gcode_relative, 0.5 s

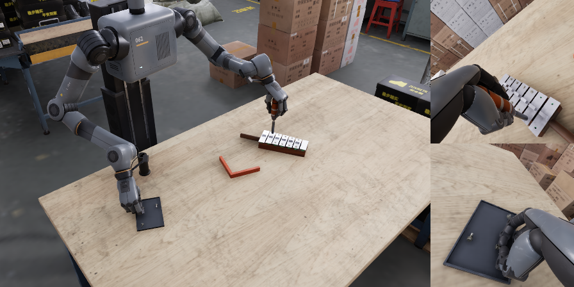R 417 -374 1, 13 20 -97, 72 -69 -5, 0, tips 17 40 106, 25 54 108, 6 45 64, -14 43 57. L 536 306 155, -4 2 -100, -100 0 4, 21, tips 17 -27 124, 25 -64 124, 6 -65 124, -14 -43 56. Base. Camera 1246 -891 991, -53 60 -59, 75 66 -1

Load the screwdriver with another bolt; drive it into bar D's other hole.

T1 G91 G1 X0.3 Y-0.3 Z0.8
T1 M100 (thumb) 1.4 -0.3 -0.3
T2 G91 G1 X0.9 Y0.1 Z-1.9 A-0.3 B1.0 C0.0 S6.3
T2 M100 (index) 0.0 -0.9 0.8
